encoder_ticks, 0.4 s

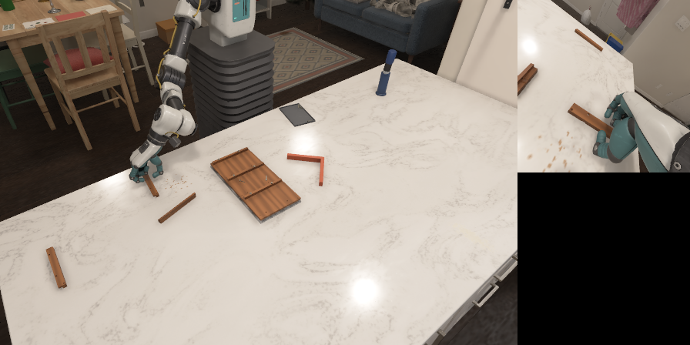R joints 27 39 67 -2 -84 82, 451 -648 17, 5 -4 -100, -8 -100 4, 15, tips 17 26 106, 17 68 107, 6 43 74, -10 41 65, -21 40 59. Torso joints 276. Base. Camera 1372 -873 832, -60 44 -67, 60 80 -1
2359,2496,2805,2024,1094,2982,15,17,26,106,17,68,107,6,43,74,-10,41,65,-21,40,59,276,0,0,2048

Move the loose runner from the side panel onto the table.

2191,2574,3046,2138,969,3062,8,17,28,106,18,66,108,6,43,75,-10,41,67,-21,39,60,276,0,0,2048
